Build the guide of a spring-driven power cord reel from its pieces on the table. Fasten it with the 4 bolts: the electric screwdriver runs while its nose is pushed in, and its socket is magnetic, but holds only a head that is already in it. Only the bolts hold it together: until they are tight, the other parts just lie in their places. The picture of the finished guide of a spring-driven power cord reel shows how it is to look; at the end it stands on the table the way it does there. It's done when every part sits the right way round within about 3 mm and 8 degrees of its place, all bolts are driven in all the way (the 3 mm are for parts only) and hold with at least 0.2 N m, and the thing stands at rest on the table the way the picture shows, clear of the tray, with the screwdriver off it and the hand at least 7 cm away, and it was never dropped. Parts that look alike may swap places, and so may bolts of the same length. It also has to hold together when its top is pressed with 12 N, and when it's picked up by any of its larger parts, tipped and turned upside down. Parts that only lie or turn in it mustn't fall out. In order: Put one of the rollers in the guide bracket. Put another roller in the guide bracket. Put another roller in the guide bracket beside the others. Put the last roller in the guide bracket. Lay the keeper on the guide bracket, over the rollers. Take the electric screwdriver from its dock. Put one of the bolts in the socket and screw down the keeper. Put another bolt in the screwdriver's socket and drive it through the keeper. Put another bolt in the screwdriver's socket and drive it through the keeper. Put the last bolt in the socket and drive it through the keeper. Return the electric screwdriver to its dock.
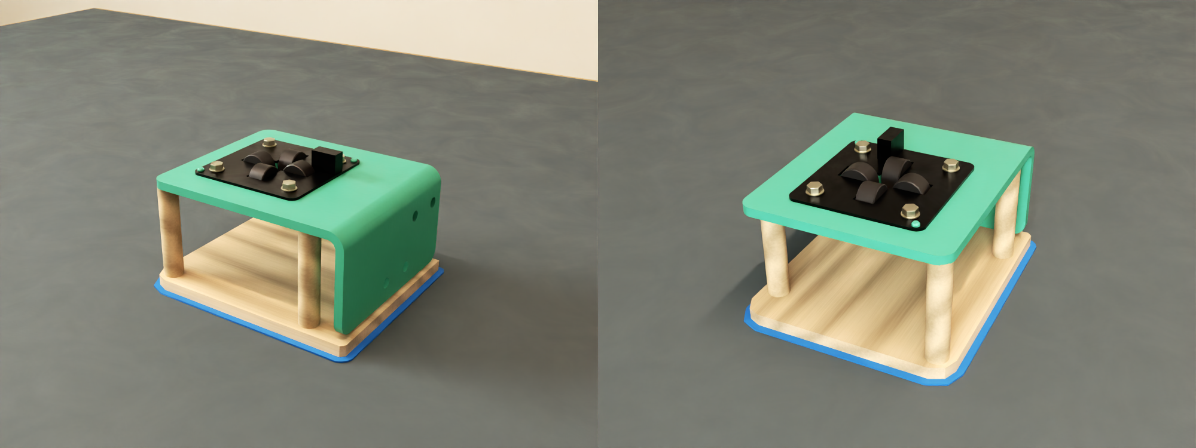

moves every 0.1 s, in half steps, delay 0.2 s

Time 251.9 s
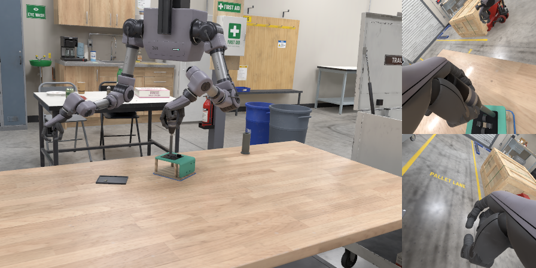C513 R326630723503600491402501482002t515534609i522559610m505543574r489540566l473538559e396576799 L475589666496600501600504505025t515472624i522432625m505432625r488457556l472460551e536569732

L501508502i500514496m499515494
Li500514496m499515494
Li500514496m499515494
Li500514496m499515494
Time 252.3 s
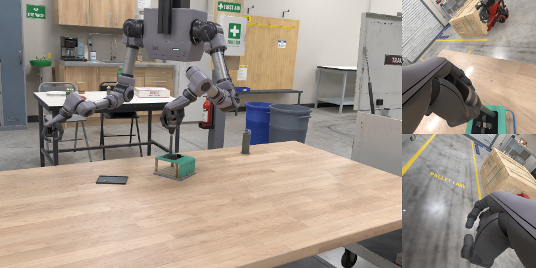C513 R326630723503600491402501482002t515534609i522559610m505543574r489540566l473538559e396576799 L475589666496600501600504505025t515472624i522432625m505432625r488457556l472460551e535570732

L501508502i500514496m499515494
Li500514496m499515494
L502508504i500514496m499515494
Li500514496m499515494
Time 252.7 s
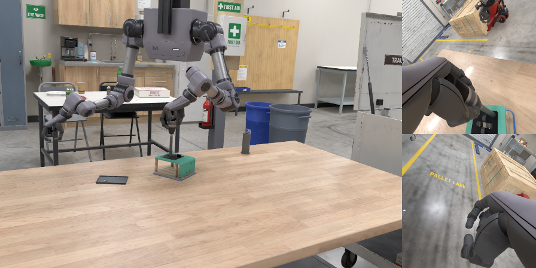C513 R326630723503600491402501482002t515534609i522559610m505543574r489540566l473538559e396576799 L475590666496600501600504505025t515472624i522432625m505432625r488457556l472460551e535570732

Li500514496m499515494
L501508502i500514496m499515494
Li500515496m499515494
Lt497472489i500516495m499513494
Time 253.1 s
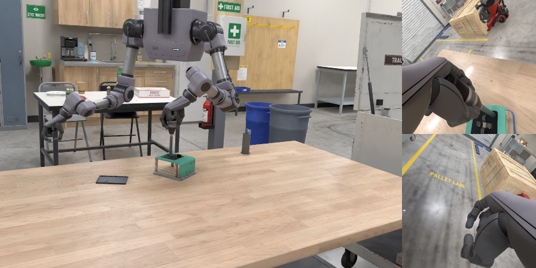C513 R326630723503600491402501482002t515534609i522559610m505543574r489540566l473538559e396576799 L475590666496600500600504505024t520471624i522432625m505433625r488457556l472460551e535570732

L503510505i500515495m499513494
Li500515495m499514494
L501508502i500515496m499515494
Li500515496m499515494
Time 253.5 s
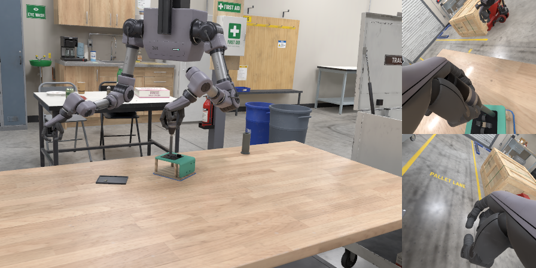C513 R326630723503600491402501482002t515534609i522559610m505543574r489540566l473538559e396576799 L475590666496600501600504505025t516471624i522432625m505432625r488457556l472460551e535570732

Li500515496m499515494
Li500515495m499515494
Li500515495m499515494
Li500515495m499515494
Li500515496m499515494
Li500515496m499515494
L501504502i500515496m499515494
L501500502i500515496m499515494
L500494500t500472489i500515496m499515494
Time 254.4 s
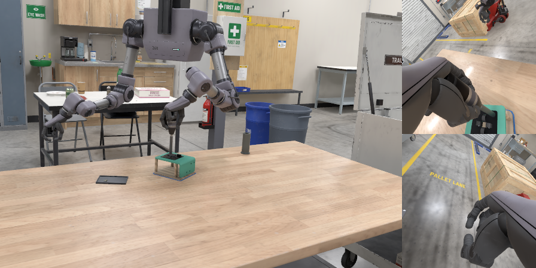C513 R326630723503600491402501482002t515534609i522559610m505543574r489540566l473538559e396576799 L475590666496600501600504505025t516471624i522432625m505432625r488457556l472460551e535570732

L501486497i500515495m499515494
L499474498503502501500i500515495m499515494
L490458498500504504500t502472489i500515495m499516493
L474452502498506510500i500515496m499516494
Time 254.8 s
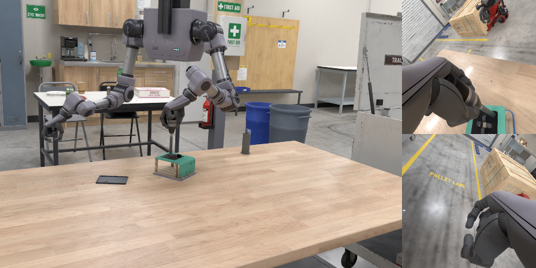C513 R326630723503600491402501482002t515534609i522559610m505543574r489540566l473538559e396576799 L475587667496600502600504504025t514471624i522432625m505431625r488457556l472460551e536569730

L455458510497510515500i500514496m499516494
L434462517497514524500i500514496m499515494
L419464518496518531500i500515495m499516493
L410466518495520534500i500515495m499516493
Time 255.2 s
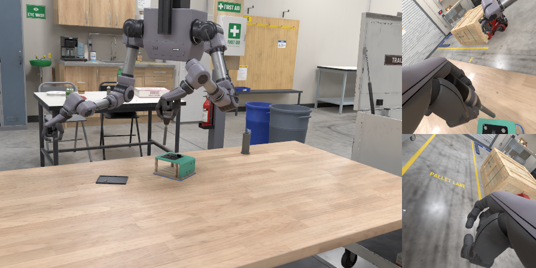C513 R326630723503600491402501482002t515534609i522559610m505543574r489540566l473538559e396576799 L465578668485599501599515497025t514471624i522432625m505431626r488457556l472460551e531569728

L407468520496522536500i500515495m499516493
L404468524499522537500t504472489i500514496m499515494
L405468525500522538500i500514496m499515494
L406468523502522538500i500514496m499515494
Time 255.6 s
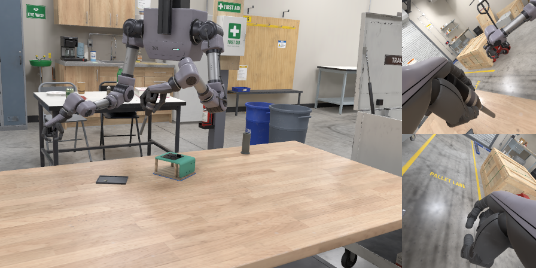C513 R326630723503600491402501482002t515534609i522559610m505543574r489540566l473538559e396576799 L445571673460592503590540482025t514472624i522432625m505431625r488457556l472460551e516572729

L407470522504520537500i500514496m499515494
L413470519504518534500i500514496m499515494
L427474516503516528500i500514496m499515494
L445480511502512521500i500514496m499515494
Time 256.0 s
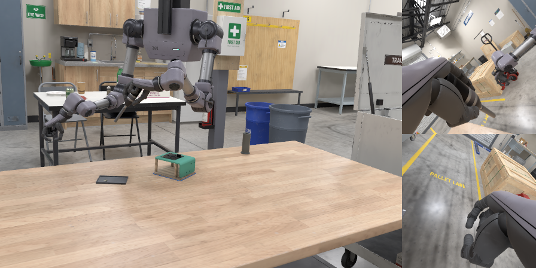C513 R326630723503600491402501482002t515534609i522559610m505543574r489540566l473538559e396576799 L424564678439578512573562470025t514472624i522432625m505431625r488457556l472460551e500573730

L467488506503508514500i500514496m499515494
L486494503i500514496m499515494
L496496500i500514496m499515494
Li500514496m499515494
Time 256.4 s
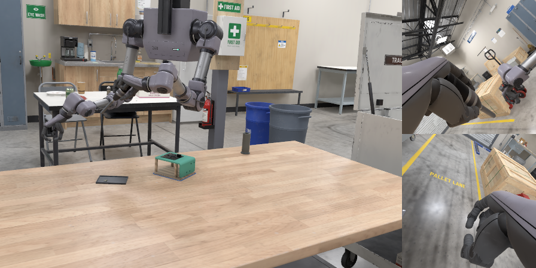C513 R326630723503600491402501482002t515534609i522559610m505543574r489540566l473538559e396576799 L416561680431570518563570467025t514472624i522432625m505431625r488457556l472460551e493571730

Li500514496m499515494
Li500514496m499515494
Li500514496m499515494
Li500514496m499515494
Li500514496m499515494
Li500514496m499515494
Lt504471489i500514496m499515494
Li500514496m499515494
Li500514496m499515494
Li500514496m499515494
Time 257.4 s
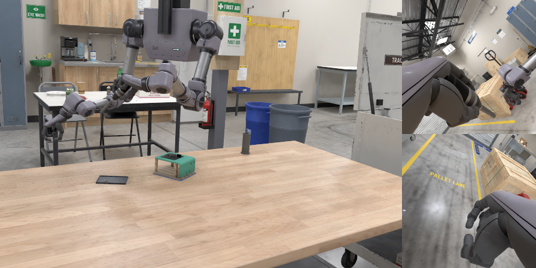C513 R326630723503600491402501482002t515534609i522559610m505543574r489540566l473538559e396576799 L416561680431571518563570467025t514472624i522432625m505431625r488457556l472460551e493571729

Li500514496m499515494
Li500514496m499515494
Li500514496m499515494
Li500514496m499515494
Li500514496m499515494
Li500514496m499515494
Li500514496m499515494
Li500514496m499515494
Li500514496m499515494
Li500514496m499515494
Li500514496m499515494
Li500514496m499515494
Li500514496m499515494
Li500514496m499515494
Li500514496m499515494
Li500514496m499515494
Li500514496m499515494
Lt504472489i500514496m499515494
Li500514496m499515494
Li500514496m499515494 B502502504
Li500514496m499515494 B507509515
Li500514496m499515494 B514518529
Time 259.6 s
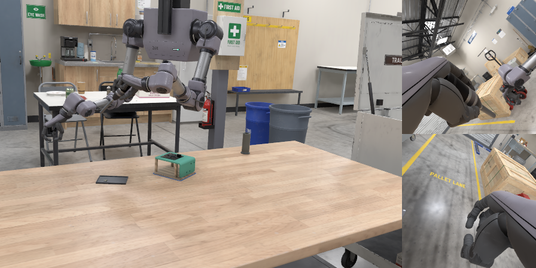C513 R326630723503600491402501482002t515534609i522559610m505543574r489540566l473538559e396576798 L416561680431571518563570467025t515472624i522432625m505431625r488457556l472460551e494571729

Li500514496m499515494 B521527544
Li500514496m499515494 B526533555
Li500514496m499515494 B530540565
Li500514496m499515494 B532543570
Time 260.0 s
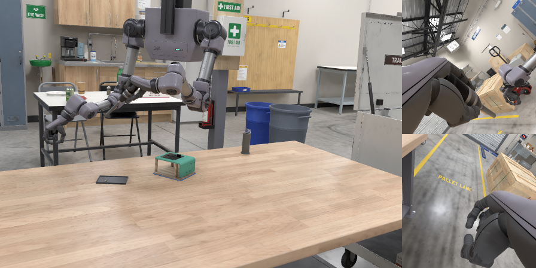C513 R338630700504600491404501473002t515534609i522559610m505543574r489540566l473538559e402576778 L431561667430570511566570474025t515472624i522432625m505432625r488457556l472460551e507571722

Li500514496m499515494 B534545573
Li500514496m499515494 B533544573
Li500514496m499515494 B532543571
Li500514496m499515494 B529539563
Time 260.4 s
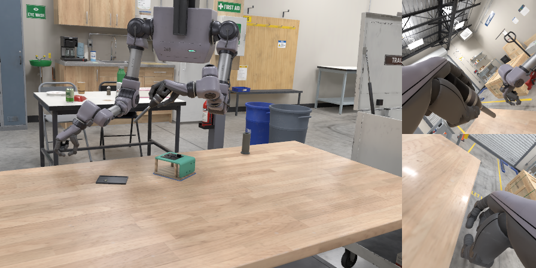C513 R371630656505600492412501453002t515534609i522559610m505543574r489540566l473538559e418576745 L470561642429570496570570488025t515472624i522432625m505432625r488457556l472460551e532571712

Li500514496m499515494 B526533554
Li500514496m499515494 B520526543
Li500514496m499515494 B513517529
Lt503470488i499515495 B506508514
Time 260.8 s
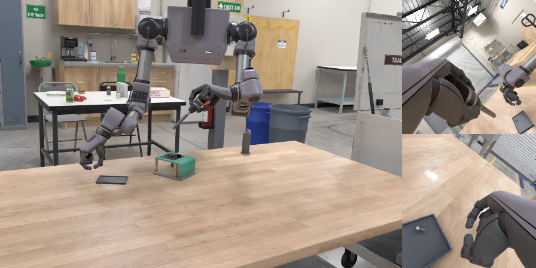C513 R408630623507600493421501438002t515534609i522559610m505543574r489540566l473538559e435576722 L507561628431571483571570501025t515472624i522432625m505432625r488457556l472460551e553571708

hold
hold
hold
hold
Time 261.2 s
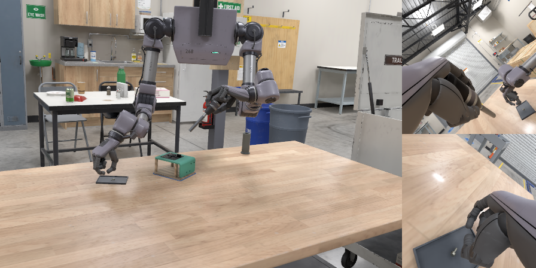C513 R415630618507600493424501435002t515534609i522559610m505543574r489540566l473538559e438576719 L514561627432570481571570504025t515472624i522432625m505432625r488457556l472460551e556571709

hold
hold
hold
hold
